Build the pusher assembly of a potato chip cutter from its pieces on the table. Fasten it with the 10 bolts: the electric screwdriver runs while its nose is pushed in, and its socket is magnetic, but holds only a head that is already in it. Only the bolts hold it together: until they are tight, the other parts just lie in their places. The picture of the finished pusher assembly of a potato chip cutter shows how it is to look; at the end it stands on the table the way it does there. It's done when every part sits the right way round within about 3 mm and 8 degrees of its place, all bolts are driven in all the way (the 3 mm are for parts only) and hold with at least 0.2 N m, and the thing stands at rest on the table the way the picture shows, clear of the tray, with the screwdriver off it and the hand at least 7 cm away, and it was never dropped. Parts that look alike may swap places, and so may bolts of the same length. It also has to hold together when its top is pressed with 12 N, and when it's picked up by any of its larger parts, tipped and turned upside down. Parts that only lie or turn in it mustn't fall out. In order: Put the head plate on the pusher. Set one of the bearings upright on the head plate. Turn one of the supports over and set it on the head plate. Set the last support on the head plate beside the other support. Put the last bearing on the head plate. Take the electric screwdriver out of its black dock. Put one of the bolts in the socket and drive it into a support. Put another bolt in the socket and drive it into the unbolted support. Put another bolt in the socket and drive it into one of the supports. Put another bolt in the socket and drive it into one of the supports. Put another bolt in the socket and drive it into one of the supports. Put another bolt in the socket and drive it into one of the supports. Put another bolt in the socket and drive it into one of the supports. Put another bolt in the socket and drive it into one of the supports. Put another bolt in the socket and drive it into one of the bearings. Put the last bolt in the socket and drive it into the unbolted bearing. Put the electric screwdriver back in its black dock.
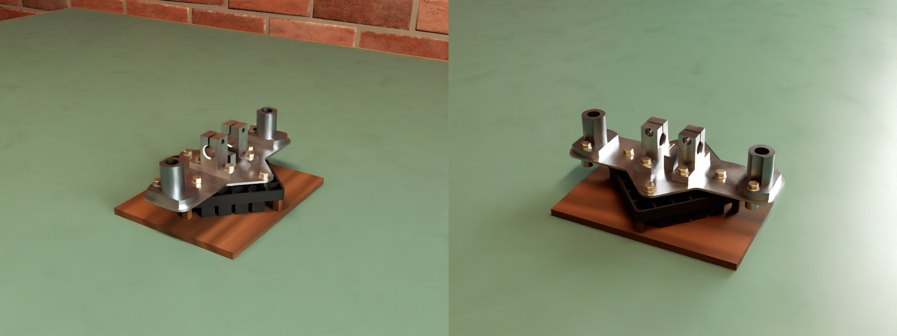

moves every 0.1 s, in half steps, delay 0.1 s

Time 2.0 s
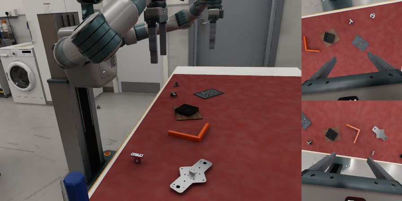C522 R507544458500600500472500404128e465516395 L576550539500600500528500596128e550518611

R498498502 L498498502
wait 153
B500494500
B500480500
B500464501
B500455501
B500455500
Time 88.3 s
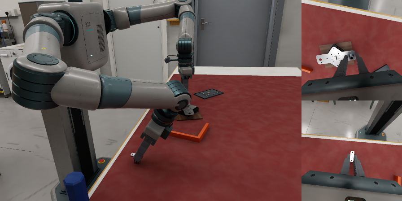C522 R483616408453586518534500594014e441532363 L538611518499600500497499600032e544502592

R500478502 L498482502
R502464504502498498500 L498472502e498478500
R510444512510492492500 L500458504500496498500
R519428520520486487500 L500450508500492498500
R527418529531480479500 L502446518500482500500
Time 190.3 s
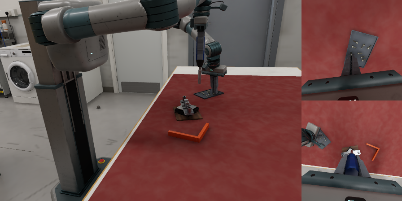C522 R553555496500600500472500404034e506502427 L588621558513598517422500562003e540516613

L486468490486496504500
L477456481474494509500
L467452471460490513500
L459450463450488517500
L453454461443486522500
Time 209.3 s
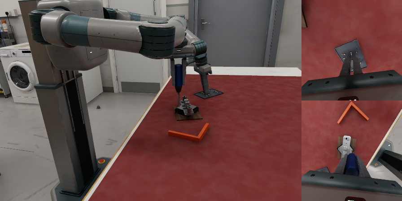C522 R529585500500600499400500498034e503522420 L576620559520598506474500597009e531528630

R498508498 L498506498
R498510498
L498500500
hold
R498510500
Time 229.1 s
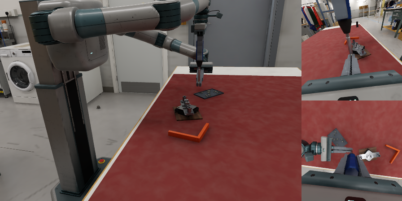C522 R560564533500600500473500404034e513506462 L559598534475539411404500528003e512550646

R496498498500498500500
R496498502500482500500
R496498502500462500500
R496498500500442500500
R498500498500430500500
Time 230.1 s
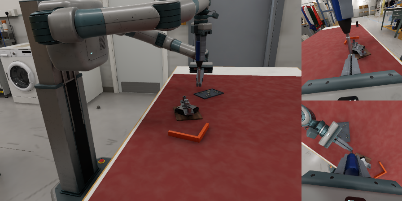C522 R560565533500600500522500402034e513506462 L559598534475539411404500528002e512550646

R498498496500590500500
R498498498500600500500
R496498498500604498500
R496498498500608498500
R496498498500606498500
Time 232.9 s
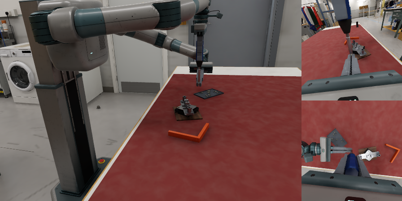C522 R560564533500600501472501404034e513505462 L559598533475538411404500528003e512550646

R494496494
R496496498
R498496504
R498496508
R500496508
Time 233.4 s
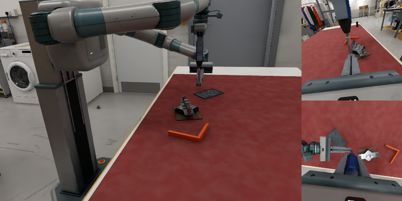C522 R560564533500600500472500404034e513505462 L559598534475538411404500528003e512551646

hold
R498494500
R496496492
R496496488
R496496492
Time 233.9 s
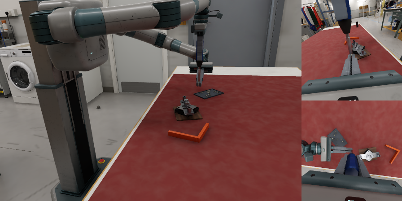C522 R560564533500600500472500404034e513505462 L559598534475538411404500528003e512550646

R496496498500498500500
R496496502500482500500
R496496502500462500500
R496498500500442500500
R498498498500430500500
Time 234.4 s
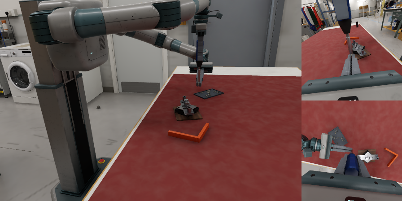C522 R560564533500600500492500400034e513505462 L559598534475538411404500528003e512550646

R498498498500430500500
R498498498500438500500
R496498498500478498500e500510506
R496496498500526498500 Le502504496
R496494498500568500500
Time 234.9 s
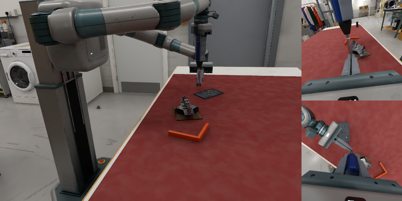C522 R560565533500600501521501402034e513506462 L559598534475538411404500528002e512551646

R498492498500590500500e500502506
R496496496500600500500
R496496498500606498500
R496496498500608498500
R496496498500604500500
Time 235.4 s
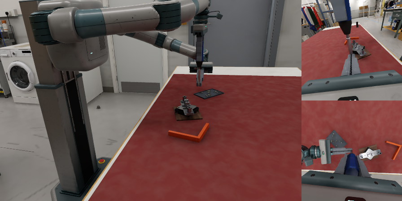C522 R560565533500600500447500415034e513506462 L559598534475538411404500528002e512551646

R496494498500556500500
R498494498500492500500
R498494498500444500500
R498494498500426500500
R496492498500442498500
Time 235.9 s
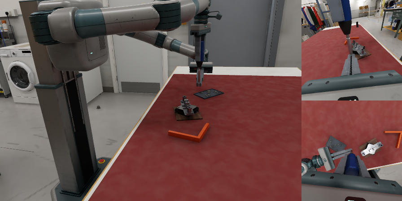C522 R560565533500600500449500414034e513506462 L559598534475538411404500527003e512551646

hold
hold
R498494498
hold
hold
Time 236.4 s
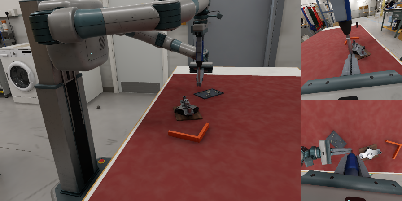C522 R560565533500600500461500408034e513506462 L559598534475538411404500528002e512551646

R496494498500500500500
hold
hold
hold
hold
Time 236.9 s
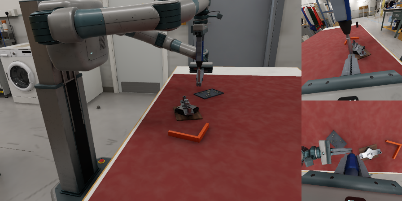C522 R560565533500600501461501408034e513506462 L559598534475538411404500528002e512551646

hold
hold
hold
hold
L498498500500500500515
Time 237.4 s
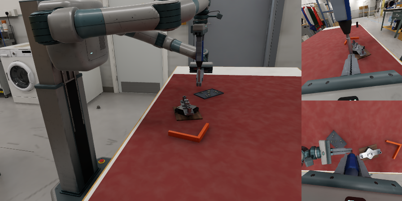C522 R560565533500600501461500408034e513506462 L559598534475538411404500528002e512551646

L498498500500500500511
L496498498
R498494500 L498498500
R498492498 L498498502
R496488494500504500500 L502500512502500498500
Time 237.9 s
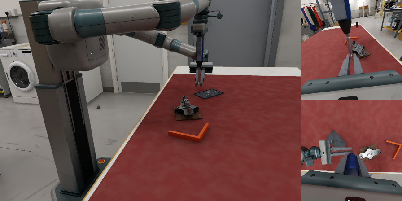C522 R560564533500600500461500408034e513506462 L559598534474538411404500528013e512551646

R492484488500512500500 L505502522502502494500
R487484476500524500500 L509504528502506484500
R483490462500538500500 L509508528501510472540
R481500451500550500500 L509510522503516458540
R478508443500558500500 L508510512503520448523
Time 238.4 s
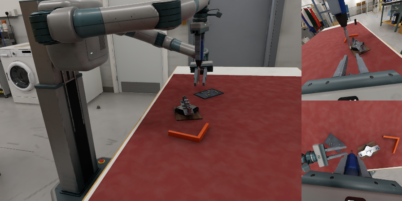C522 R558563527500600500442500419034e513505455 L562600540476543413407515533053e511550647

R476512441500562500500 L508510506504524442500
R476514441500564502500 L508510504506528442500
R476514443500566502500 L508510504506530442500
R476514441500566502500 L510510504506532442500e510490494
R476514439500562500500e488524440 L510510504506532442500
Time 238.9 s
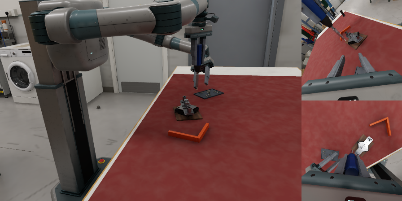C522 R553567514500600500410500457034e511508441 L564603541480556420431551552056e512549647

R476512437500560500500 L510508504508534442500
R476516441500552500500 L508508504508536444500
R478520445500544500500 L508506506511538446500
R483528458500530500500 L508504506511538448500
R489536474500518500500 L510502506511540448500
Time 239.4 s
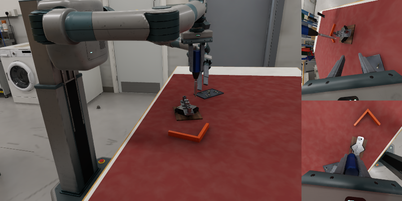C522 R549572501500600500400500494034e507513428 L567605542486569429476568570056e513546647

R494540488 L508502504511540450500
R496536494 L510502506513542450500
R496526496 L508504506513544452500
R496516498 L508504506515546454500
L508506506515546456500
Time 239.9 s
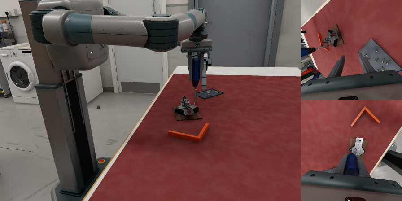C522 R548580500500600500400500498034e506518426 L569606544493579439527560575056e515545645

R498500500 L510506504515546456500
L510510506515548458500
L510512506517550458500
L508514506519550459500
L508514506519550461500e518492486
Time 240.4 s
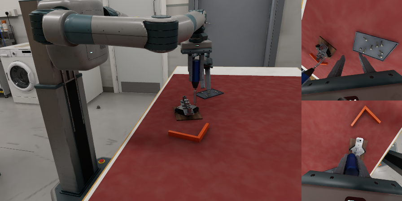C522 R549581500500600500400500497034e506518426 L572609545500587451571535562056e517544643

L508512506519550463500
L510512508521552465500
L508510506519548469500
L506510506517542474500
L504506504514532482500
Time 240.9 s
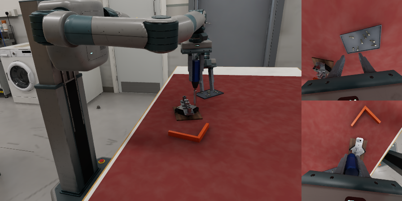C522 R549581500500600500400500497034e506519426 L575613547506593463594506532056e520542640

L502504502510520488500
hold
hold
hold
L498498498500500500500
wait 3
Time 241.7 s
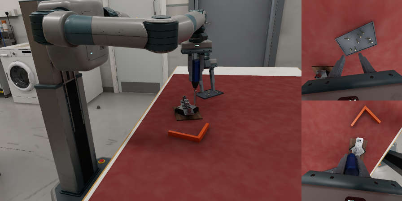C522 R549581500500600500400500497034e506519426 L575614547508594466597500524056e521542639

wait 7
R498496498
R498498498
R498500498
R498500498
R498500498
R498500498
R498500498
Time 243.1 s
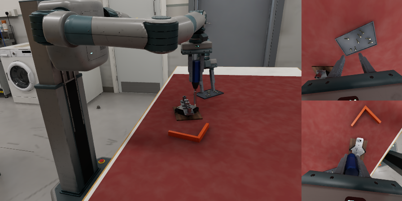C522 R549582500500600500400500497034e506519426 L575614547508594466597500524056e521542639

R500500498
R500500500
R500500502
R498500504
R494498504
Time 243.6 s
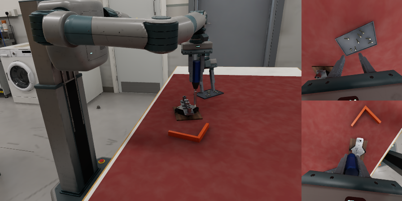C522 R549582500499600499400499498034e507519427 L575614547508594466597500524056e521542639

R492498502
R492498496
R494498492
R496498492
R500498494
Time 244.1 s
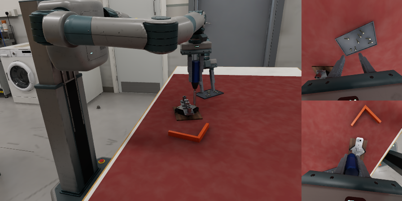C522 R548582500500600500400500498034e506519426 L575614547508594466597500524056e521542639

R502498496
R504496500
R502496502
R500498504
R496498502
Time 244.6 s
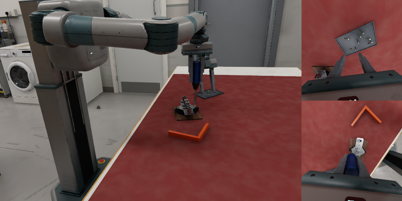C522 R549583500499600500400499497034e507519427 L575613547508594466597500524056e521542639

R496500500
hold
R496498498
hold
hold
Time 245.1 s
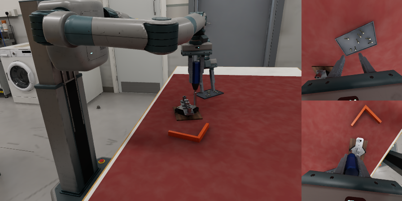C522 R549583500500600500400500497034e506520426 L575614547508594466597500524056e521542639

hold
hold
Re502492502
hold
hold
hold
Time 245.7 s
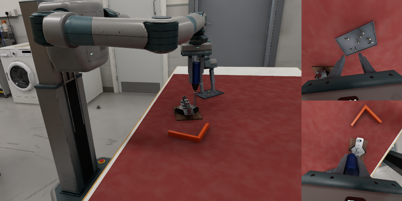C522 R549583500500600500400500497034e507519426 L575614547508594466597500524056e521543639

hold
hold
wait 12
L496496500500500500460
R498498498 L496500500500500500460
R496502498 L498504498500498500469
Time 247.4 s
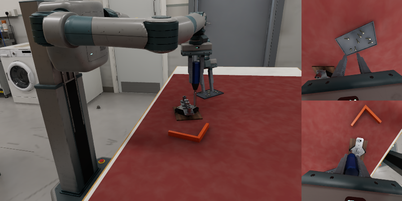C522 R549583500500600500400500497034e507519426 L575614547508594466597500524015e521543640

R496506498 L498512498500496500500
R498506498 L498520498500494498500
R498506498 L496522498502494498500
R498510498 L496522498e502506492
R498512498 L498516498500498500500
